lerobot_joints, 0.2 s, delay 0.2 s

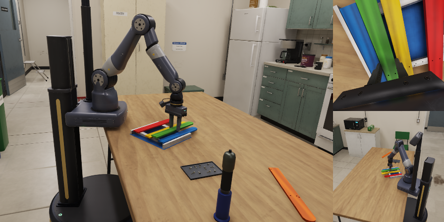R joints 21 44 97 0 39 114, 450 -147 46, -1 0 -100, -71 71 1, 37. Torso joints 472. Base. Camera 345 -1366 522, 5 95 -30, 100 -4 4
{"j1.pos": 20.7, "j2.pos": 43.9, "j3.pos": 97.3, "j4.pos": -0.1, "j5.pos": 39.3, "j6.pos": 114.4, "grip.pos": 34, "t1.pos": 471.7, "forward.pos": 0.0, "left.pos": 0.0, "turn_left.pos": 0.0}

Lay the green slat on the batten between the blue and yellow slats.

{"j1.pos": 20.5, "j2.pos": 44.4, "j3.pos": 97.2, "j4.pos": -0.1, "j5.pos": 38.9, "j6.pos": 114.5, "grip.pos": 27, "t1.pos": 471.7, "forward.pos": 0.0, "left.pos": 0.0, "turn_left.pos": 0.0}
